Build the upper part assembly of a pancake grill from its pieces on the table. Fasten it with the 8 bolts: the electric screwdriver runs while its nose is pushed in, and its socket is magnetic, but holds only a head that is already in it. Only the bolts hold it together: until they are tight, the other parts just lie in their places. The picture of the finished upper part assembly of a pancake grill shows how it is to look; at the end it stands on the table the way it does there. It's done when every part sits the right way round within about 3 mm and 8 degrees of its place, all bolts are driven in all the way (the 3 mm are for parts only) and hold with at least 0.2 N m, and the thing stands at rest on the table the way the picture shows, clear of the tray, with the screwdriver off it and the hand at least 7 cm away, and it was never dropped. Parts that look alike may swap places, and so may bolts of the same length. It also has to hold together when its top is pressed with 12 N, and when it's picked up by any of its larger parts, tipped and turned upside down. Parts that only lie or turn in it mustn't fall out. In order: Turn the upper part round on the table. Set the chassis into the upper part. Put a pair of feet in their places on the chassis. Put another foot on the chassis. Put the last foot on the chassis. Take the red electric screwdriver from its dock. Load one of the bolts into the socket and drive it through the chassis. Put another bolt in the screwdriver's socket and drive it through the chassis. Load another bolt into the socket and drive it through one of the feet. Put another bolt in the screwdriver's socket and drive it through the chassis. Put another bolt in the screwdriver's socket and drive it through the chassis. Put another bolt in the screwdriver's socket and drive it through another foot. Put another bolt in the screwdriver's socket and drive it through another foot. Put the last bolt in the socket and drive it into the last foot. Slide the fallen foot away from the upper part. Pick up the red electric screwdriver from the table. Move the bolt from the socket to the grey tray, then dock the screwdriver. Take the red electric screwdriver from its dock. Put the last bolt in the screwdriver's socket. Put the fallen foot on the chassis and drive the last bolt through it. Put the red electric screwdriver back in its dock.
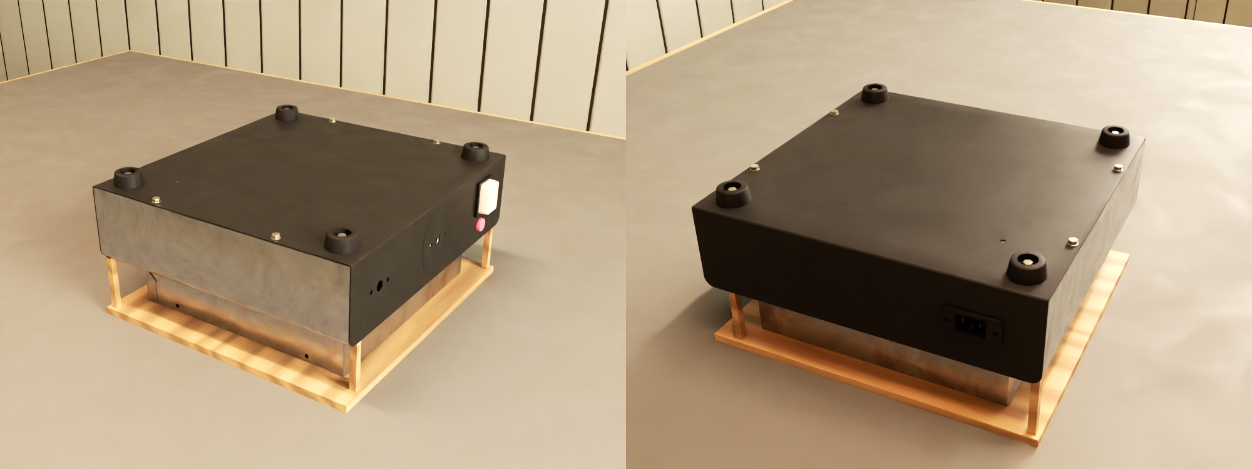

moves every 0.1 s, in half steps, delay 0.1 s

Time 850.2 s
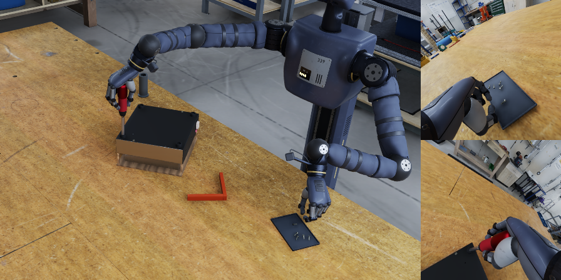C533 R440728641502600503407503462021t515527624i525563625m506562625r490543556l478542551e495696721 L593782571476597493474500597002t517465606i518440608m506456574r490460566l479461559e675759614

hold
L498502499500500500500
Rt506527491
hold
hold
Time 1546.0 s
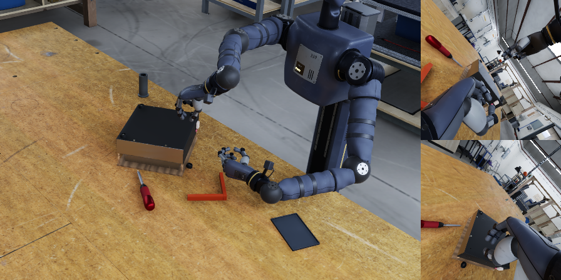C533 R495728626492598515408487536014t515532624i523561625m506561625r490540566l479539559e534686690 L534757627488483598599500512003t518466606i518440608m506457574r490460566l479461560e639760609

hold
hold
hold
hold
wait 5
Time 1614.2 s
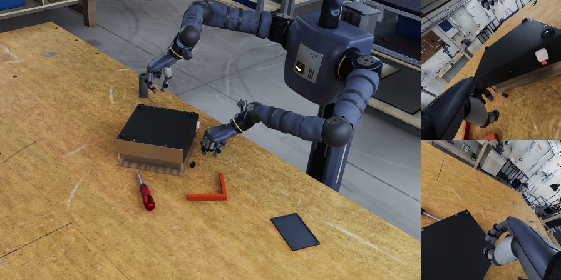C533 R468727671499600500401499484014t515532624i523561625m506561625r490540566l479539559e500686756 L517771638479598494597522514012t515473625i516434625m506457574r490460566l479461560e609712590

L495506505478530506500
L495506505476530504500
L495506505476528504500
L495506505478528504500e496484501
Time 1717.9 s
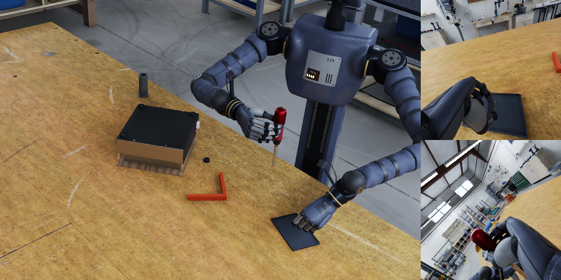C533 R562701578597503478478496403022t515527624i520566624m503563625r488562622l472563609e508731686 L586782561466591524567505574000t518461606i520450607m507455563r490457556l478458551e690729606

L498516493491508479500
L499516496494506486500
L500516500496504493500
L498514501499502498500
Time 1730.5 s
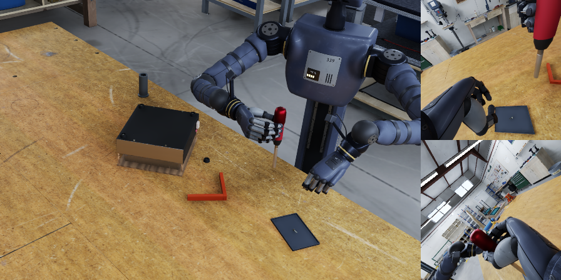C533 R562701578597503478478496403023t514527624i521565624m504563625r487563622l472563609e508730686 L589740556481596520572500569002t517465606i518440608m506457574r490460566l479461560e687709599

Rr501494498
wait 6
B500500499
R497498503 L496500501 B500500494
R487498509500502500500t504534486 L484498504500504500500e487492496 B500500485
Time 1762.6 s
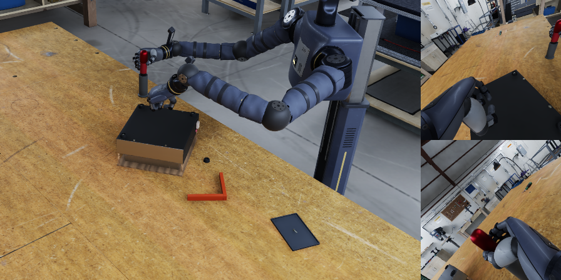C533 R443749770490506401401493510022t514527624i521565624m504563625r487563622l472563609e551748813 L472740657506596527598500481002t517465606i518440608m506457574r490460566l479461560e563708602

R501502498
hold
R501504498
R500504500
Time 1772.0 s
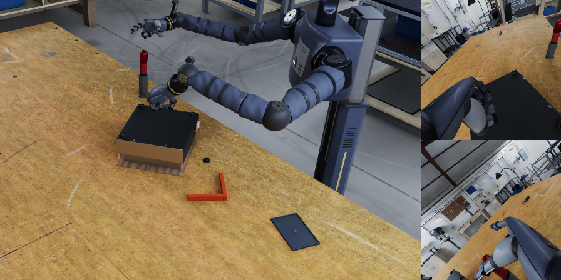C533 R445724790490512401401491509096t515488623i523601626m506606626r490540566l479539559e552735826 L472740657506596527598500481002t517465606i518440608m506457574r490460566l479461560e563708602

R498490485533498494500t500528505i500490502m500485501l501500497
R499496481536498496500t501526503i500491501m500487500r500500497
R497498481536500496500t501530499i500489499m500485499r500500497l501501497
R498500479537500494500t501517498m500492499r500500497
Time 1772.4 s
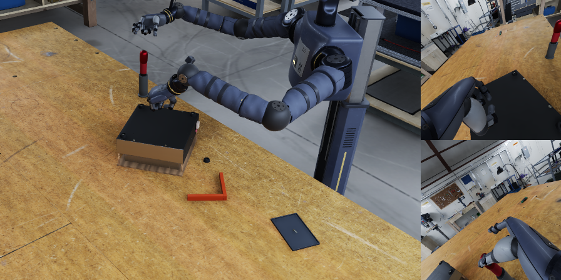C533 R445722787492533406400492506060t515513628i523587629m506591626r490540563l479539557e551728829 L472740657506596527598500481002t517465606i518440608m506457574r490460566l479461560e563708602

R497500481537500494500t501515496i500493498m500492499r500500497l500500498
R498502479536498496500t501510494i500493497m500490498l500500498
R498502479536498496500t500497497i500499498m500496499r500500501l500500501
R498500479537498494500t499489500i501497498m500495500l500500503e481464495
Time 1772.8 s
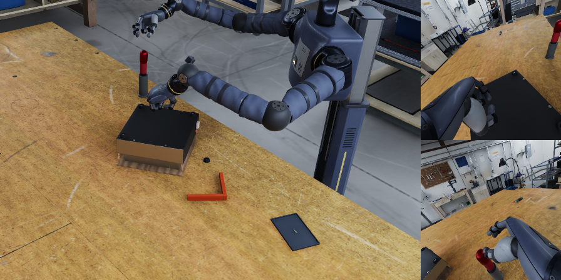C533 R444724783494558419400495504027t517536624i523576627m506579624r490540560l479540554e548721830 L472740657506596527598500481002t517465606i518440608m506457574r490460566l479461560e563708602

R498500479537498494500t498475502i501508500m500506502r499501505
R498502479536500496500t499473501i501513500m500512501r500500505
R498504477536500496500i500513500r500501503l500500502
R498502477537498494500t500489500r500500502
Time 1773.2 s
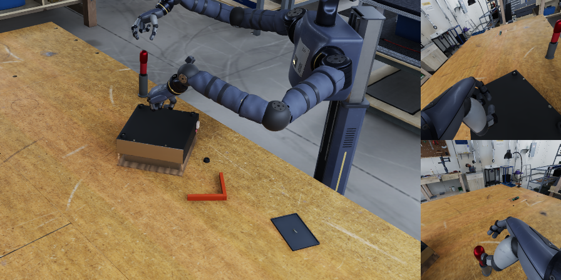C533 R444725780497578437400498502052t515515624i524582626m506582625r490540564l479540557e543714828 L472740657506596527598500481002t517465606i518440608m506457574r490460566l479461560e563708602

R498502477537498494500m500503500l500500502
R496504476536498496500
R496504476536498496500
R498504477537498494500
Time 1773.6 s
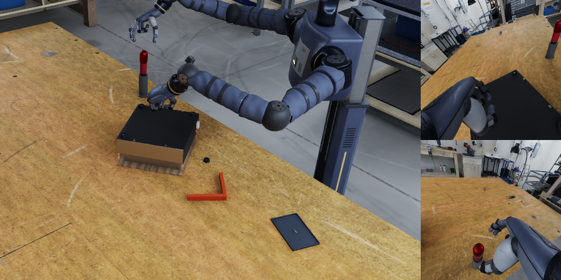C533 R443726776501592460400502501070t515504624i524589625m506589625r490540566l478539559e538709823 L472740657506596527598500481002t517465606i518440608m506457574r490460566l479461560e563708602

R498504477539500494500
R498504477536500496500
R498504479532498496500
R498504483526498497500
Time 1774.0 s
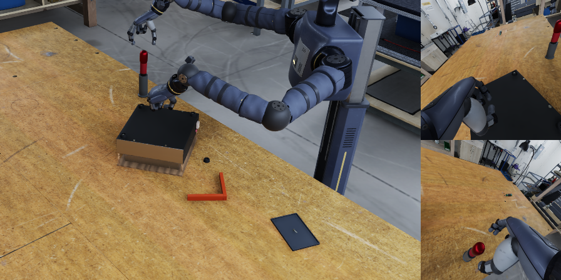C533 R443727772505599487400505502070t515504624i524589625m506589625r490540566l478539559e532705815 L472740657506596527598500481002t517465606i518440608m506457574r490460566l479461560e563708602

R499502489518500497500
R500500494511500499500
hold
hold
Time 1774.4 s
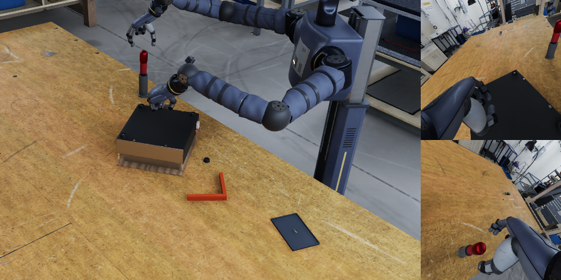C533 R443728770507600501400507502070t515504624i524589625m506589625r490540566l478539559e529702810 L472740657506596527598500481002t517465606i518440608m506457574r490460566l479461560e563708602

R500500500
hold
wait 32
R502504499502500501500
R504510499501500502500
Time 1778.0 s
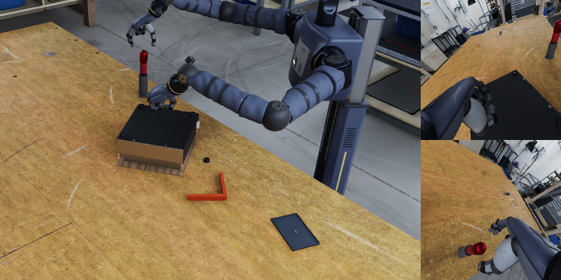C533 R443728770507600502400507502070t515504624i524589625m506589625r490540566l478539559e528702810 L472740657506596527598500481002t517465606i518440608m506457574r490460566l479461560e563708602

R506522500501500502500
R506534500501500504500e510512515
R504544499
R504552501501500502500
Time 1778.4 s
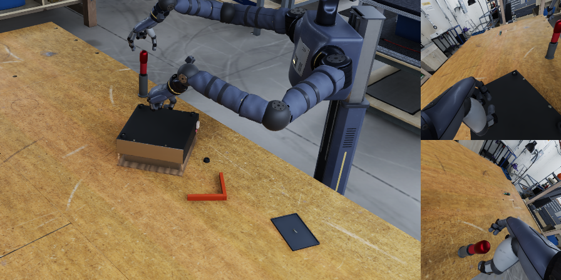C533 R444734769504600503400504502070t515504624i524589625m506589625r490540566l478539559e530704812 L472740657506596527598500481002t517465606i518440608m506457574r490460566l479461560e563708602

R502556501
R500556500
R500552500
R500544500
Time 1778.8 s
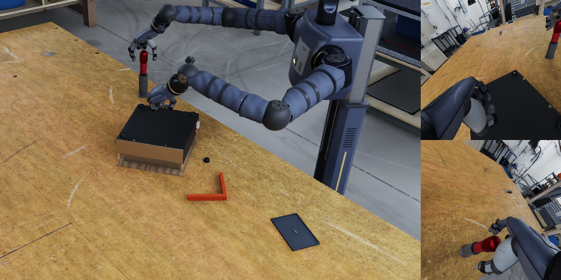C533 R444746770504600503400504502070t515504624i524589625m506589625r490540566l478539559e531710814 L472740657506596527598500481002t517465606i518440608m506457574r490460566l479461560e563708602

R498532499
R500524500
R500514500
hold
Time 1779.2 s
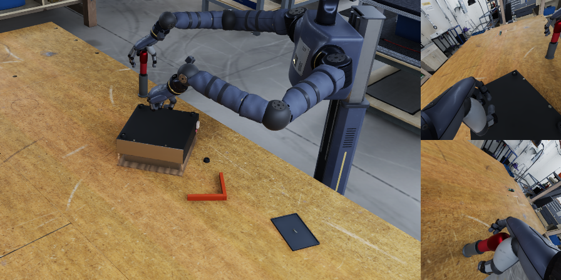C533 R444752770504600503400504502070t515504624i524589625m506589625r490540566l478539559e532713814 L472740657506596527598500481002t517465606i518440608m506457574r490460566l479461560e563708602

hold
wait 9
R500502500
R500504500
R498506499
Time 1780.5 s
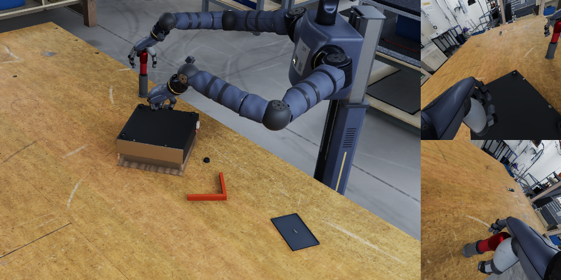C533 R444753770504600503400504502070t515504624i524589625m506589625r490540566l478539559e532713814 L472740657506596527598500481002t517465606i518440608m506457574r490460566l479461560e563708602

R498510499
R498512499
R498514499
R500512500
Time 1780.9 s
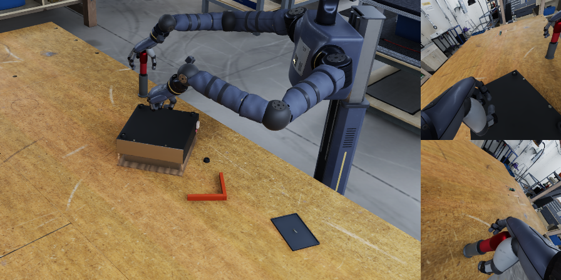C533 R443755770504600503400504502070t515504624i524589625m506589625r490540566l478539559e532714813 L472740657506596527598500481002t517465606i518440608m506457574r490460566l479461560e563708602

R500510500
R500508500
R500508500
hold
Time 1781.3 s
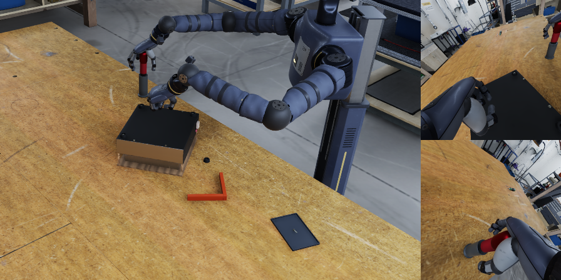C533 R443756769503600503400503502070t515504624i524589625m506589625r490540566l478539559e532715813 L472740657506596527598500481002t517465606i518440608m506457574r490460566l479461560e563708602

Rt500506500i500493500m500494500
Rt500513500i500487500m500488500
Ri500488500m500488500
Rt500511500i500489500m500488500
Rt500508500i500495500m500495500
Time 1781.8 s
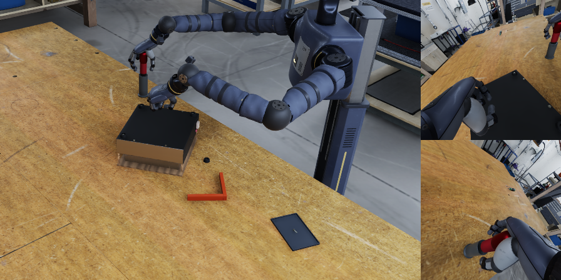C533 R443756769503600503400503502050t515514624i524578625m506579625r490540566l478539559e532715813 L472740657506596527598500481002t517465606i518440608m506457574r490460566l479461560e563708602

Rt500502500i500496500m500495500
Rt500503500
Ri500498500
Rt501510498i500495499m500495498r500500498l501500499
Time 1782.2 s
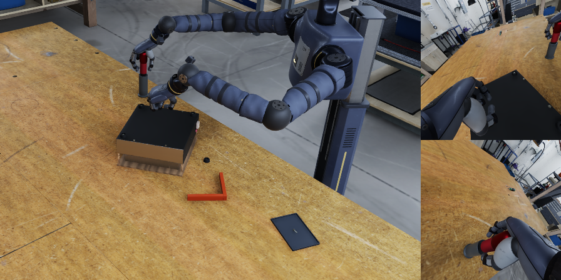C533 R443756769503600503400503502036t515520624i524572625m506572625r490540566l478539559e532715813 L472740657506596527598500481002t517465606i518440608m506457574r490460566l479461560e563708602

Rt500501500i501500500m501500500r500500499l501500500
Ri500501500m500501500r500500501
Rr500500501
Rt499498500
hold
Rt500505500i500495500m500495500
Rt500510500i500490500m500490500
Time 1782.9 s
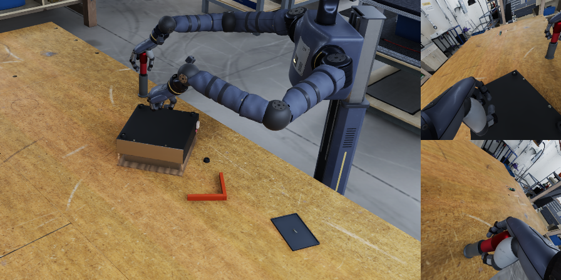C533 R443756769503600503400503502035t515522624i524571625m506571625r490540566l479539559e532715813 L472740657506596527598500481002t517465606i518440608m506457574r490460566l479461560e563708602

Rt501504500i500499500m500499500
Rt501509498i499500499m500499499r500500498l500500498
Rt502517494i499497498m500496497r500500497
Rt502520493i499493498m500493497l500500497
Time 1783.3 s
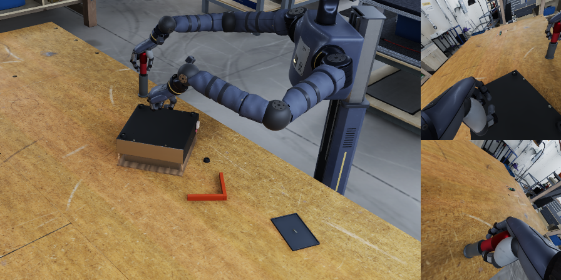C533 R443756769503600503400503502026t515526624i523567625m506567625r490540566l479539559e532715813 L472740657506596527598500481002t517465606i518440608m506457574r490460566l479461560e563708602

Rt502521493i499491498m500491497r500500497
Rr500500497l501501498
Rl501501498
Rr500500497l500501498
Rt502521493l500500498
Rr500500497l500500498
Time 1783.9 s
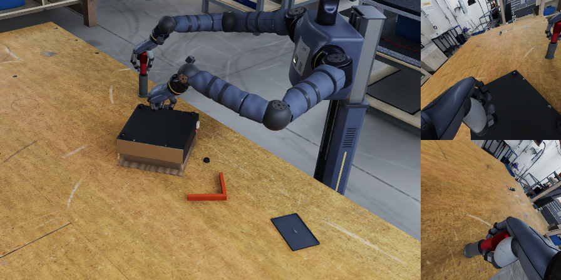C533 R443756769504600503400503501022t515528624i523565624m507566624r490540561l479541554e532715813 L472740657506596527598500481002t517465606i518440608m506457574r490460566l479461560e563708602

Rl500501498
Rr500501498l500501498
Rr500501498
R500502500
R500498500r500501498
R500488500m499492497
R502476501r500501499
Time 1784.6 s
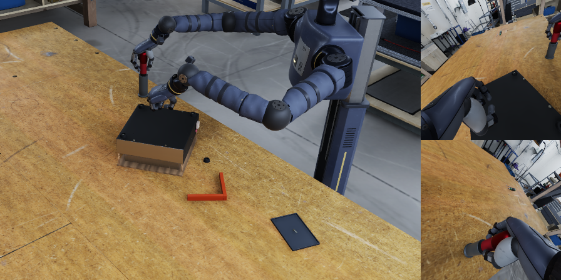C533 R443756769504600503400504501022t515528624i523565625m507566624r490541557l478541551e532715813 L472740657506596527598500481002t517465606i518440608m506457574r490460566l479461560e563708602

R502460501r499501499
R502446499498500499500e495474503
R503438497r500502499
R502434499501500498500
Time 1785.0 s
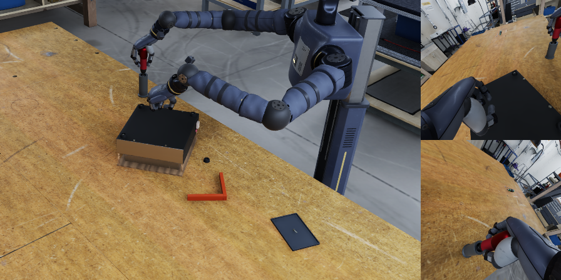C533 R443749769504600503400504501022t515528624i523565625m506566624r490542556l478542551e532712814 L472740657506596527598500481002t517465606i518440608m506457574r490460566l479461560e563708602

R501430498501500498500t502520494
R502428499499500498500
R503434497499500496500
R501442496
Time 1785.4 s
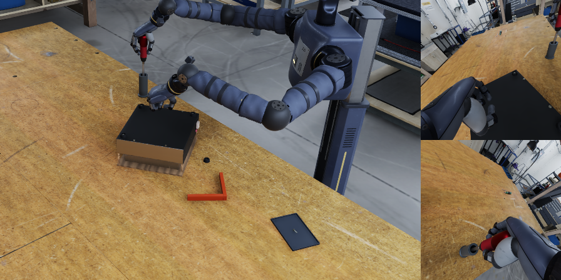C533 R444735769505600502400505502022t515529624i523565625m506566624r490543556l478542551e530706812 L472740657506596527598500481002t517465606i518440608m506457574r490460566l479461560e563708602

R501456496i499491497
R502470501
R502484501t501520493
hold
